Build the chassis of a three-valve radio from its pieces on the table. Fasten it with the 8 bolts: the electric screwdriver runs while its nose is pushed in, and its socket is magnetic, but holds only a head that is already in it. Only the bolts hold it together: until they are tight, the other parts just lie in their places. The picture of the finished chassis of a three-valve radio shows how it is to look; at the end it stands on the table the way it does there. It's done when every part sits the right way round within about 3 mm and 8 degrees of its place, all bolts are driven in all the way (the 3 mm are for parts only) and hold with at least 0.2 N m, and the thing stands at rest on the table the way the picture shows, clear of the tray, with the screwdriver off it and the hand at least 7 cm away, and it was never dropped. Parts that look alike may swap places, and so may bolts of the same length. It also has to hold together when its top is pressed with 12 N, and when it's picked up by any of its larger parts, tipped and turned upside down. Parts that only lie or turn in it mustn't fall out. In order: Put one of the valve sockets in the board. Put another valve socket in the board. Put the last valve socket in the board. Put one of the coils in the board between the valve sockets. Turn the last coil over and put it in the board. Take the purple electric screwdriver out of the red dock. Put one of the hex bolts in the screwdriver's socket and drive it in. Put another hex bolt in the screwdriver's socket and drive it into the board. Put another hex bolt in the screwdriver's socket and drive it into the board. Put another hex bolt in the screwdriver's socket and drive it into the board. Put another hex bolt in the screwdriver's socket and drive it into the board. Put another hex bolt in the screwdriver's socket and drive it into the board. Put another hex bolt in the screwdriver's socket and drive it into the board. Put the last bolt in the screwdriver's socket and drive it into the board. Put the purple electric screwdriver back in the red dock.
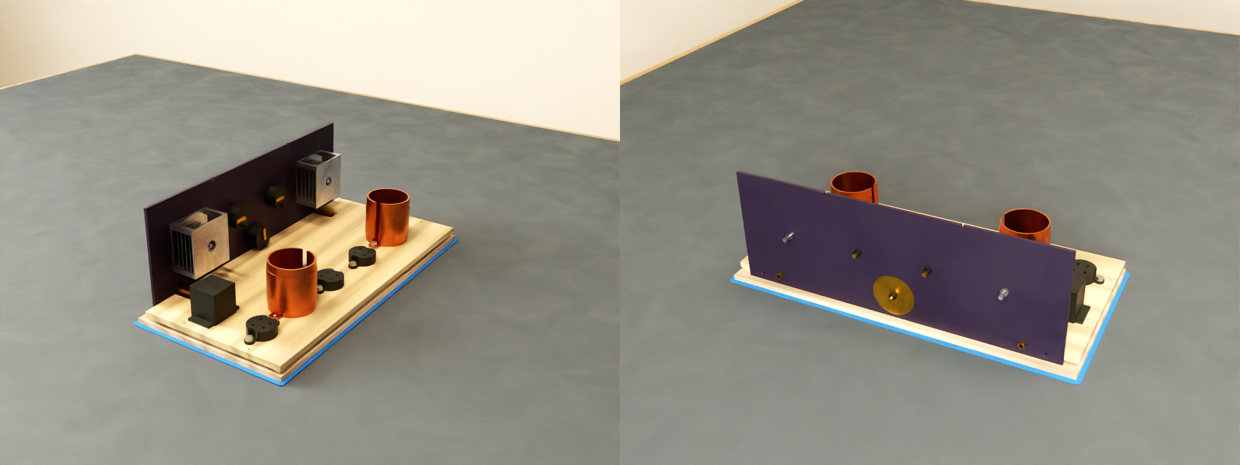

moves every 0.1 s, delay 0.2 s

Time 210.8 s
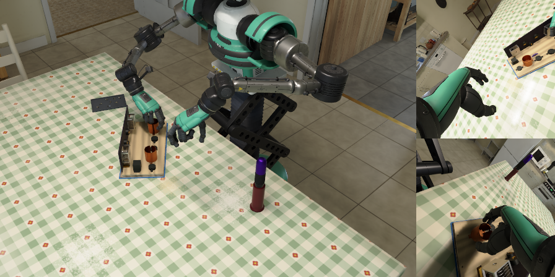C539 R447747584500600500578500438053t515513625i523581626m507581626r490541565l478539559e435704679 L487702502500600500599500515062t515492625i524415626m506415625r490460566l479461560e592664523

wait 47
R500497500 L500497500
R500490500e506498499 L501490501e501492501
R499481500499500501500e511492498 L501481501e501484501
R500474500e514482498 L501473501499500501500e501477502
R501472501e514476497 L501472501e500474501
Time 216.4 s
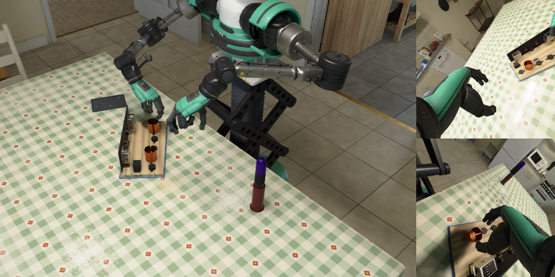C539 R447732584499600499578500438053t515513625i523581626m507581626r490540566l478539559e441693677 L487686502499600499599501515062t515492625i524415626m506415625r490460566l479461560e592650524

R500488500501500500500e515485496 L500488500501500499500
R501496501501500499500 L500497500e497500500
Re506499499
Le499508500
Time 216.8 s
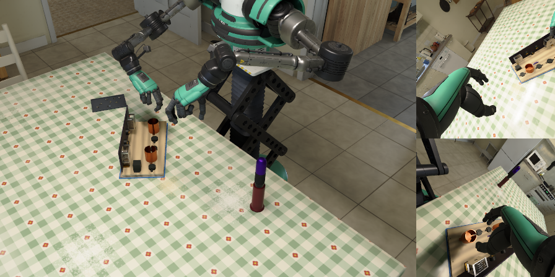C539 R447724584500600500578500438053t515513625i523581626m507581626r490540566l478539559e445688676 L487679502500600500599500515062t515492625i524415626m506415625r490460566l479461560e591645524

Re502496499
Le499506500
hold
hold
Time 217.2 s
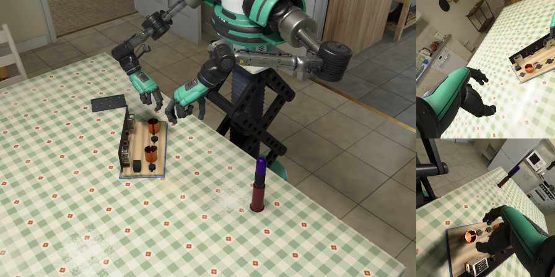C539 R447725584500600500578500438053t515513625i523581626m507581626r490540566l478539559e446688676 L487680502501600501599499515062t515492625i524415626m506415625r490460566l479461560e591646524

hold
hold
hold
hold
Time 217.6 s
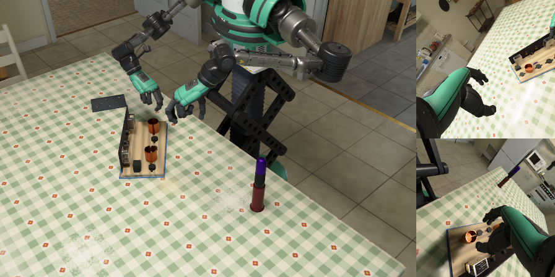C539 R447725584500600500578500438053t515513625i523581626m507581626r490540566l478539559e446689676 L487680502500600500599499515062t515492625i524415626m506415625r490460566l479461560e591647524

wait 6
Lt500501500i500498500
Lt500506501i499492501m500495501r500502508l501501502
Lt500513500i498488501m499488501r499495532l501502520
Lt500517499i497484499m498483500r497464553l498485542
Lt501514498m498484499r498435545l493449544
Li499493498r499440522l491439524
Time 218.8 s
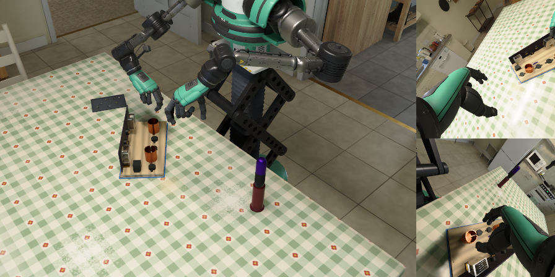C539 R447725584500600500578500438053t515513625i523581626m507581626r490540566l478539559e446689676 L487680502500600500599499515087t515504625i522402626m505403626r489455600l480463581e591647524

Lr499470503l495456503
Lr500488498l499478493
Lt500501500l501490495
Ll500494497
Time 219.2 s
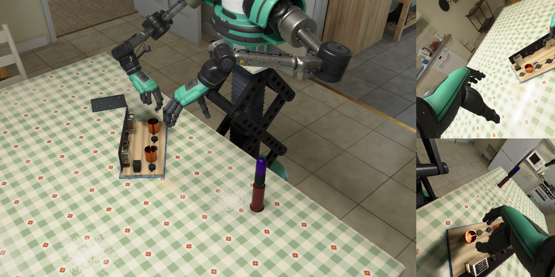C539 R447725584500600500578500438053t515513625i523581626m507581626r490540566l478539559e446689676 L487680502500600500599499515096t515512623i521395625m504394625r488397622l472402606e591647524

hold
Ll500499500
hold
hold
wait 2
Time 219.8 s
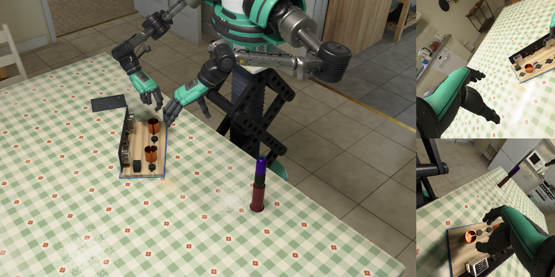C539 R447725584500600500578500438053t515513625i523581626m507581626r490540566l478539559e446689676 L487680502500600500599499515096t515512623i521395625m504394625r488393621l472397603e591647524

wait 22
Le498508500
Le497515501
Le495519501
Le494521501
R500501500 Le491527502
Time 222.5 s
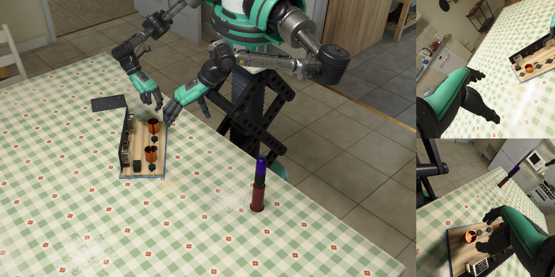C539 R447725584500600500578500438053t515513625i523581626m507581626r490540566l478539559e446688676 L487680502500600500599500515096t515512623i521395625m504394625r488393621l472397603e590651524

Le487531503
Le484534505
Le480537507
Le476537509
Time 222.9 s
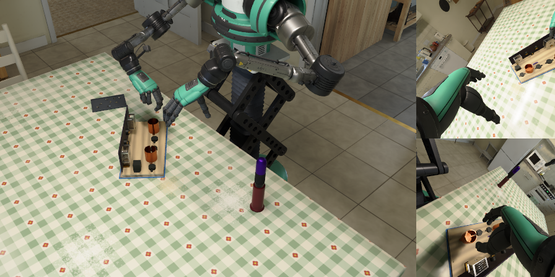C539 R447725584500600500578500438053t515513625i523581626m507581626r490540566l478539559e446688676 L487680502500600500599500515096t515512623i521395625m504394625r488393621l472397603e585664525

Le473536511
Le470534513
Le468530515
Le467526515
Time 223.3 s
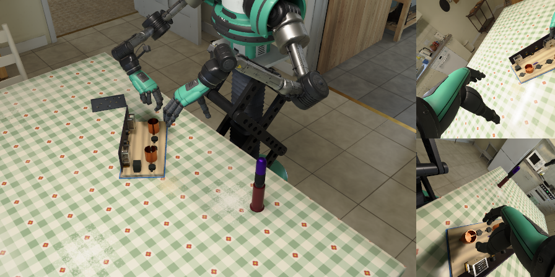C539 R447725584500600500578500438053t515513625i523581626m507581626r490540566l478539559e446688676 L487680502500600501599500516096t515512623i521395625m504394625r488393621l472397603e575679530

Le477516510
hold
hold
hold
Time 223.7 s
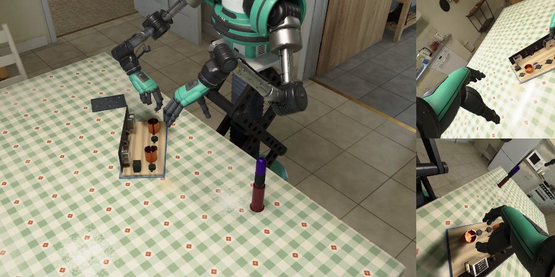C539 R447725584500600500578500438053t515513625i523581626m507581626r490540566l478539559e446688676 L487680502500600501599500516096t515512623i521395625m504394625r488393621l472397603e565687534

hold
hold
hold
R500497500 L502500499501499501500
R500489501 L510501496505497505500
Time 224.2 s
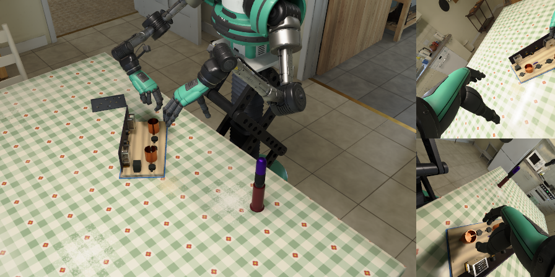C539 R447725584500600500578500438053t515513625i523581626m507581626r490540566l478539559e446688676 L487680502500600500599500515096t515512623i521395625m504394625r488393621l472397603e565686534

R496480505500503500500 L520503493511495509500
R487478516500510500500 L532506489517492513500
R478480527500517500500 L540507486521490517500
R471485534500521500500 L545508484523489518500
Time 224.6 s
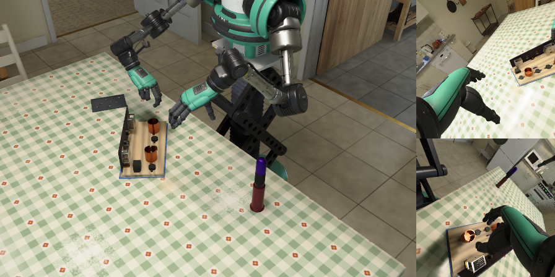C539 R445718586500600500574500433053t515513625i523581626m507581626r490540566l478539559e444687679 L494681500488598514597509523096t515512623i521395625m504394625r488393621l472397603e570691538

R468489537500523500500 L546509484524489519500e514518523
R467491539500524500500 L545510484524488519500e515514521
R467491539500524500500 L545510484524488519500
R467490538500524500500 L546510485524489519500
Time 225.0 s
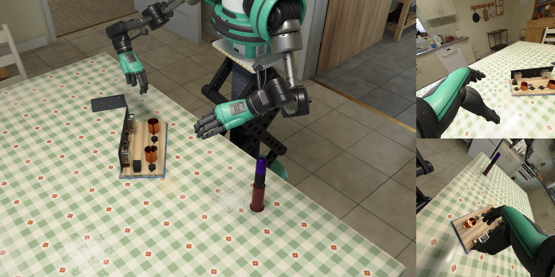C539 R431713601500600500548500413053t515513625i523581626m507581626r490540566l478539559e444684697 L512684494457581540586524544096t515512623i521395625m504394625r488393621l472397603e576700549

R467490537501524500500 L546511486524489519500
R467490538501524500500 L545512486524489518500e510506513
R467491538500523500500 L544512486525489518500e513504512
R467491538500523500500 L544511486524489519500
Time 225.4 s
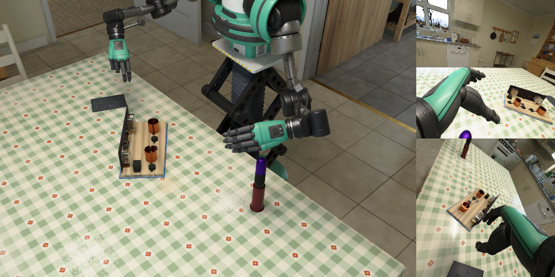C539 R415708619500600500511500401053t515513625i523581626m507581626r490540566l478539559e446679714 L532688488428544553567527569096t515512623i521395625m504394625r488393621l472397603e578704555

R467490538500524500500 L543513487524489519500
R466490538500524500500 L541520489523489519500
R467491538501524501500 L533528492521490516500
R468491537501523501500 L517539497514494511500
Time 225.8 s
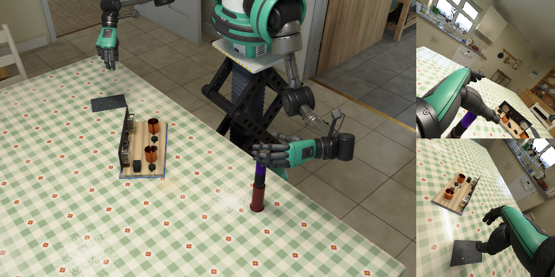C539 R403705633500600499481499402053t515513625i523581626m507581626r490540566l478539559e450670727 L548692484413508549550519585096t515512623i521395625m504394625r488393621l472397603e580705559

R470491533500521500500e506475518 L503544501506498505500
R476493526500516500500 L496539502
R484496518501511500500 L495527502500500500500
R493498509501506500500 L497513501
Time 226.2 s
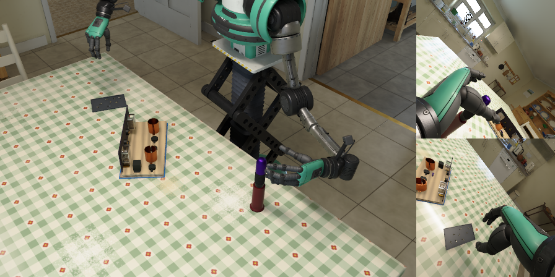C539 R391701646500600500453499412053t515513625i523581626m507581626r490540566l478539559e453660734 L552707483411493544543513589096t515512623i521395625m504394625r488393621l472397603e579706561

L499504501
hold
hold
hold
hold
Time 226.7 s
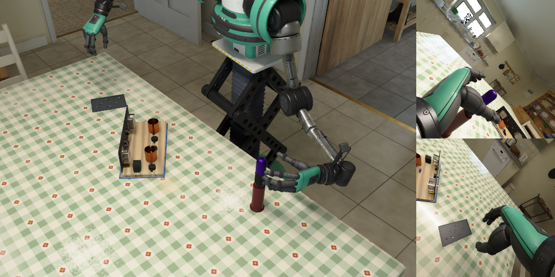C539 R389701649500600500448500414053t515513625i523581626m507581626r490540566l478539559e453659735 L551711483411493544543513589096t515512623i521395625m504394625r488393621l472397603e579706561

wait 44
L499500500
L492503503
L484506508
L477509511
L472510513
